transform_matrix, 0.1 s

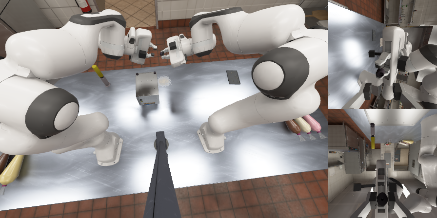R 466 -65 355, -1 97 -23, -100 -1 0, 18. L 469 -9 381, 0 -94 -35, 0 -35 94, 36. Camera -102 -6 889, 39 -4 -92, -11 -99 0
right matrix: -0.003 -1.000 -0.008 0.466 -0.231 -0.007 0.973 -0.065 -0.973 0.005 -0.231 0.355; gripper: 0.018
left matrix: 1.000 0.000 -0.001 0.469 -0.001 -0.346 -0.938 -0.009 0.000 0.938 -0.346 0.381; gripper: 0.036

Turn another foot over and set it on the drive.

right matrix: -0.001 -1.000 -0.006 0.468 -0.231 -0.005 0.973 -0.053 -0.973 0.003 -0.231 0.360; gripper: 0.012
left matrix: 1.000 0.000 0.000 0.469 0.000 -0.346 -0.938 -0.009 0.000 0.938 -0.346 0.381
